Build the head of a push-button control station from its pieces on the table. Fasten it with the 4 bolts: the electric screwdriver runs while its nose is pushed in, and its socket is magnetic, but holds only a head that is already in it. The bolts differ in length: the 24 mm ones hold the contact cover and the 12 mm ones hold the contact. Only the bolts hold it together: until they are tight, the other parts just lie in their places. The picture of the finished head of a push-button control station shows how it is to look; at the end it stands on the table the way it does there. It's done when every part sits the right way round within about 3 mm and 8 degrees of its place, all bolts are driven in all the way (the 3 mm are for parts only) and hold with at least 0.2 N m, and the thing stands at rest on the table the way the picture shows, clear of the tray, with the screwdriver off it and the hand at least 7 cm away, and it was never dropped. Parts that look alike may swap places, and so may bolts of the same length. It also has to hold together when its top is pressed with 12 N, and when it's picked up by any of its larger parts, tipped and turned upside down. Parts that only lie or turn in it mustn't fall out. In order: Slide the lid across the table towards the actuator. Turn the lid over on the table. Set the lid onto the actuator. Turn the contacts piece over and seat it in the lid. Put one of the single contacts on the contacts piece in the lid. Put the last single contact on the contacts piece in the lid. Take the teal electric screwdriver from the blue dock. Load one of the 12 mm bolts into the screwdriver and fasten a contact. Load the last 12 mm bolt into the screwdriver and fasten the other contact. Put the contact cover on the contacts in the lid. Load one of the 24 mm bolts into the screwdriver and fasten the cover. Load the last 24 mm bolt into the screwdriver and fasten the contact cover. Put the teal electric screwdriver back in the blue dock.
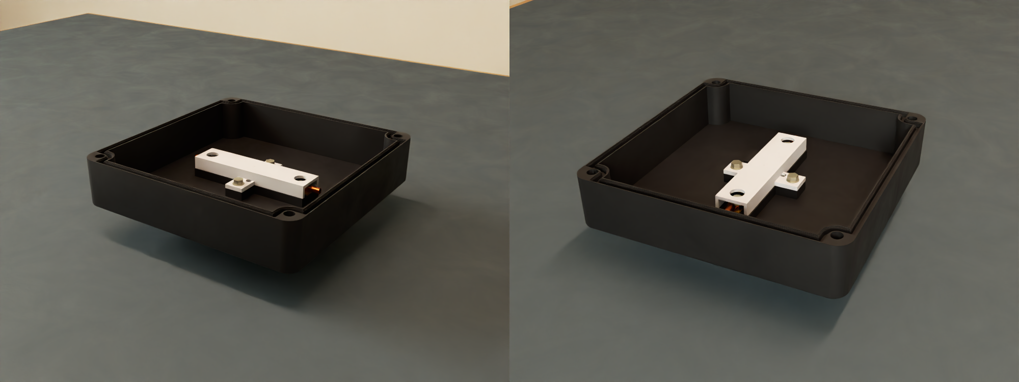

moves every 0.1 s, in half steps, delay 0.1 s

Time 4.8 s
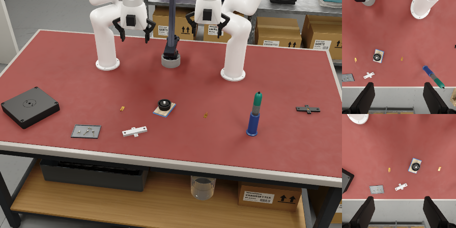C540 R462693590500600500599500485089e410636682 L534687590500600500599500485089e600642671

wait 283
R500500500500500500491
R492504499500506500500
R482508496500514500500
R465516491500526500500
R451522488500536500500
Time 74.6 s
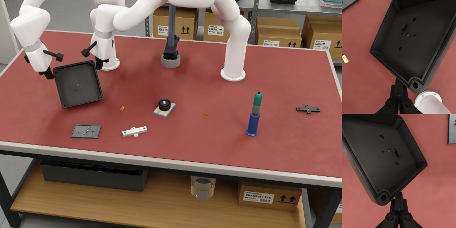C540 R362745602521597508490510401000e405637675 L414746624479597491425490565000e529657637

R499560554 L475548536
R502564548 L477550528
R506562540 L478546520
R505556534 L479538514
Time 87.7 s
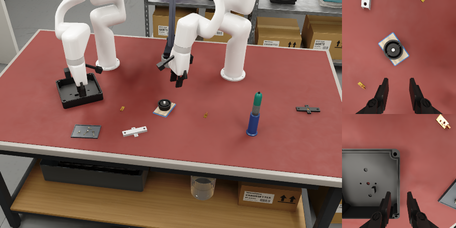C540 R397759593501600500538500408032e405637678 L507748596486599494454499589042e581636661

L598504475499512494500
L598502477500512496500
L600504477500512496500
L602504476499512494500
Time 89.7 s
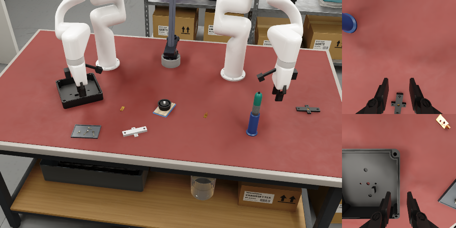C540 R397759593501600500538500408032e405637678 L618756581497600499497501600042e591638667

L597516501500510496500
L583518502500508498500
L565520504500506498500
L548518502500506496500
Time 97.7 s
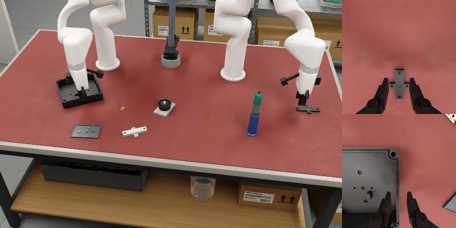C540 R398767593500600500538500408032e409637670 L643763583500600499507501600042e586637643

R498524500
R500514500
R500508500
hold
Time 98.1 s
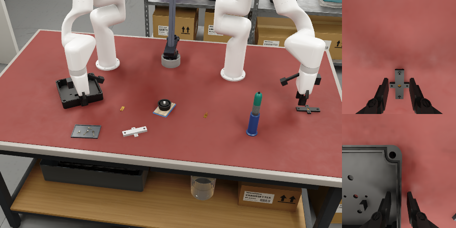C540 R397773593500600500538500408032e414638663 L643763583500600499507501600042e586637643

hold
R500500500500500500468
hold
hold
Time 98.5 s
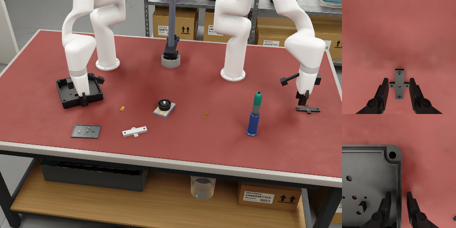C540 R398773593500600500538500408030e414638662 L643763583500600499507501600042e586637643

hold
hold
hold
hold
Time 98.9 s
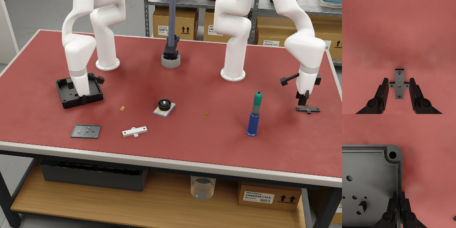C540 R397773593500600500538500408006e414638662 L643763583500600499507501600042e586637643

hold
hold
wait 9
R500496500
R500490500
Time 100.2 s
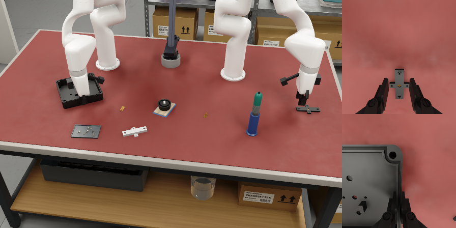C540 R397773593500600500538500408006e414638663 L643763583500600499507501600042e586637643

R502482498
R506470499502498500500
R512458499502496500500
R526456498502494502500
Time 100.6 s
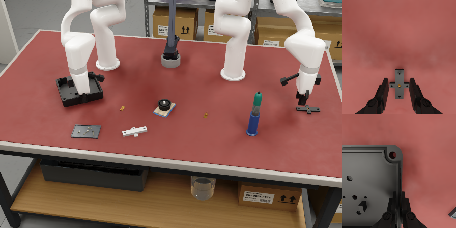C540 R398770593500600499539499408006e411637667 L643763583500600499507501600042e586637643

R546462498502490502500
R562474498502484502500
R574482495502482500500
R590488494502478500500
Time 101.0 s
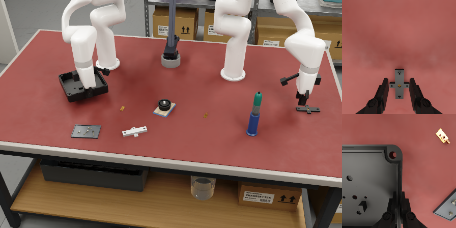C540 R407762593500600499545499411006e407637676 L643763583500600499507501600042e586637643

R596490493502476500500
R596492497502476502500
R598492497502476502500
R598494497502476500500
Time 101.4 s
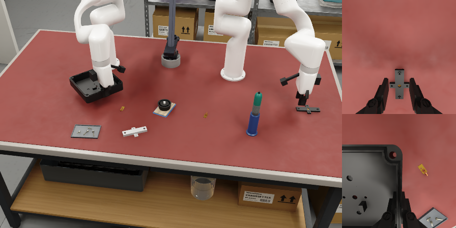C540 R427760591500600499560499420006e409636674 L643763583500600499507501600042e586637643

R600494495502476500500
R598494495500476502500
R596492495500476502500
R594492497502478500500
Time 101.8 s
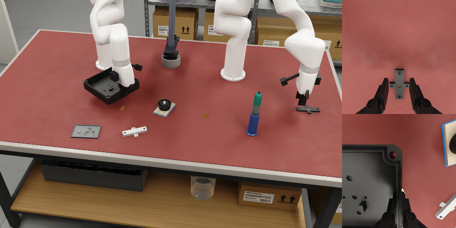C540 R449759591500600499573499432006e416637669 L643762583500600499507501600042e586637643

R590492498502480500500
R594492497500478502500
R588492494500478502500
R578494495502482502500
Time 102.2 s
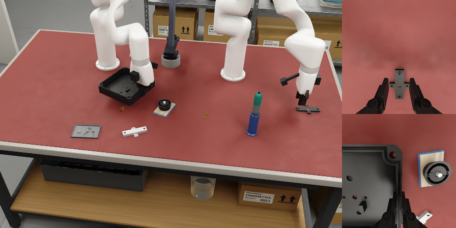C540 R469758590500600499583499444006e424638665 L643763583500600499507501600042e586637643

R560494496502486502500
R538496498500490502500
R522496498500494500500
hold
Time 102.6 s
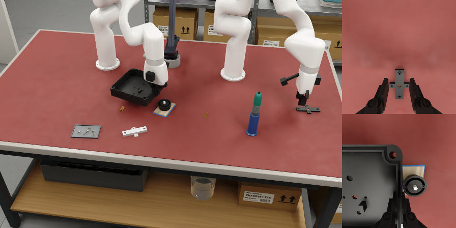C540 R482757589500600499589500454006e430640662 L643763583500600499507501600042e586637643

R502498498
hold
hold
R498496500500500504500
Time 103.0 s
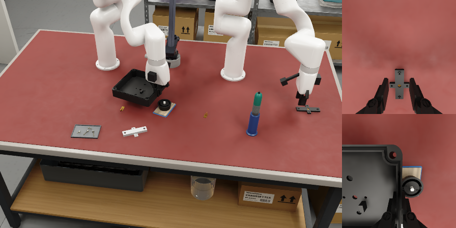C540 R484758589501600499589499455006e431640661 L643763583500600499507501600042e586637643

hold
hold
hold
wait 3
R500498500502500502500
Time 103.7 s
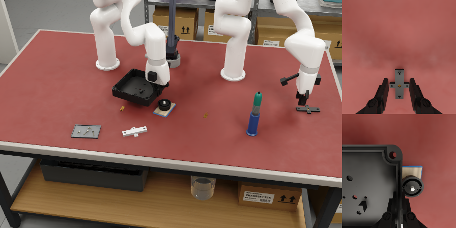C540 R484757589500600499589499455006e431640662 L643763583500600499507501600042e586637643

hold
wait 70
R502498498
R510500495
R525500488e526508494
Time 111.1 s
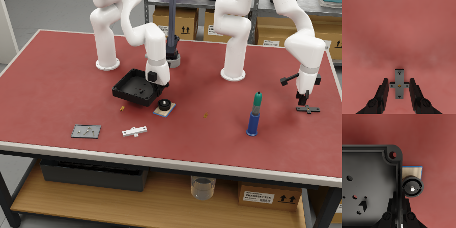C540 R484757589500600499589500455006e431640661 L643763583500600499507501600042e586637643

R544500478
R561500468500500504500
R573504463
R579506461
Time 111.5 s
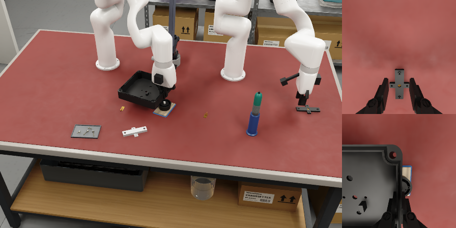C540 R492758584500600500589500455006e439643658 L643763583500600499507501600042e586637643

R573508461
R561510468
R544512478
R525514488
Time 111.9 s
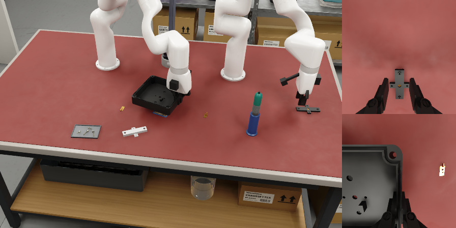C540 R508760576499600500589501455006e449651651 L643762583500600499507501600042e586637643

R509512493
R502508498
R500506500
R498504500
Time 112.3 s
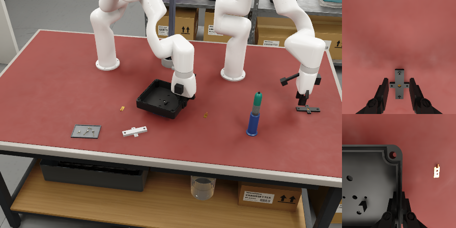C540 R511763574499600500589500455006e452654648 L643763583500600499507501600042e586637643

hold
R498500500
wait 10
R502502500
R504502500
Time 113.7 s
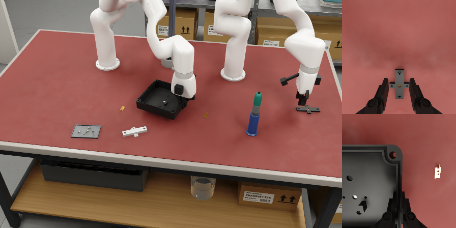C540 R511764574499600500589501455006e452654648 L643763583500600499507501600042e586637643

R502502502
hold
R498496502
R496496502
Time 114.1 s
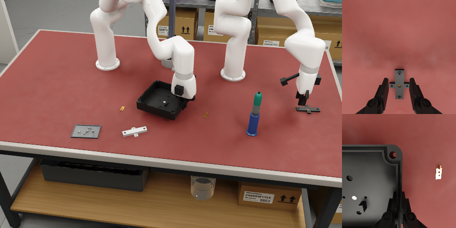C540 R511765575499600499589500455006e453654648 L643763583500600499507501600042e586637643

R496498500
R496500498
R496500496
R497498494
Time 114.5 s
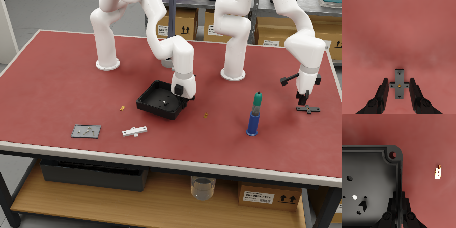C540 R511764575500600499589500455006e452654648 L643763583500600499507501600042e586637643

R500498496
R502498496
R504498498
R504496500
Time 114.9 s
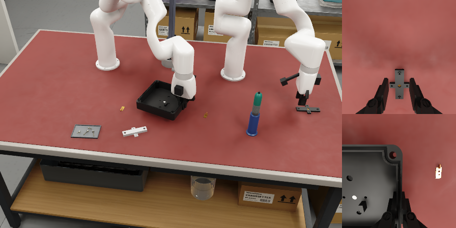C540 R511765574499600500589501454006e453654648 L643763583500600499507501600042e586637643

R502496500
R500496500
hold
hold
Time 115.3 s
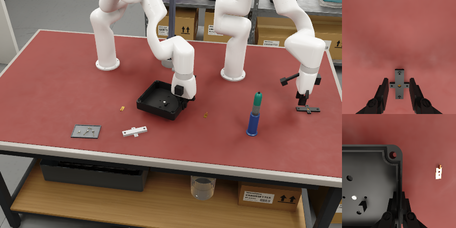C540 R511765575499600500589500455006e453654648 L643763583500600499507501600042e586637643

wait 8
R500496500
R498496500
hold
R498500500
R498502500500502502500
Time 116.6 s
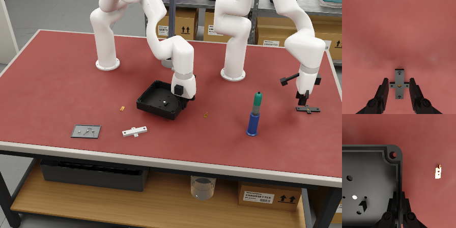C540 R511764574500600499589500455006e452654648 L643763583500600499507501600042e586637643

R500502498500504502500
R500500496e506502503
R500500496500504500500
R502500498500500498500
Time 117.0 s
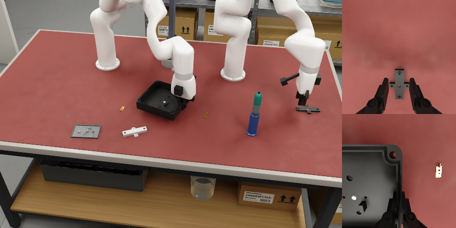C540 R511765574499600500588500452006e453654648 L643763583500600499507501600042e586637643

R504502504500494500500
R505502506498492500500
R503500508498490498500
R503500506500492498500
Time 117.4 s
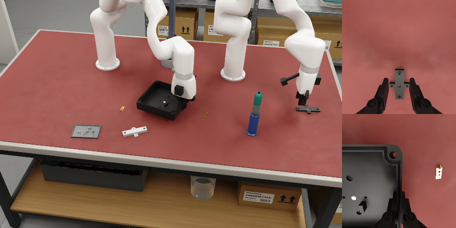C540 R511765575499600499589500455006e453654648 L643763583500600499507501600042e586637643

hold
R498502498500502500500
R498502496500506500500
hold
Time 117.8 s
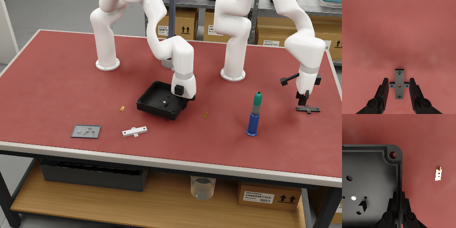C540 R511765575500600499590500456006e453654648 L643763583500600499507501600042e586637643

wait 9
R500500500
hold
R500500500498502498519
hold
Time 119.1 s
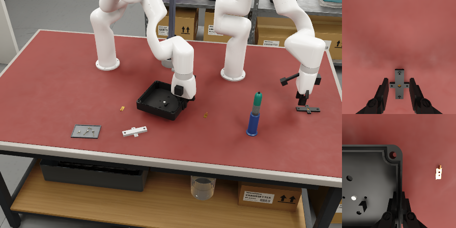C540 R511765575500600499589500455006e453654648 L643763583500600499507501600042e586637643

R500500500500500498500
R500500500
hold
hold
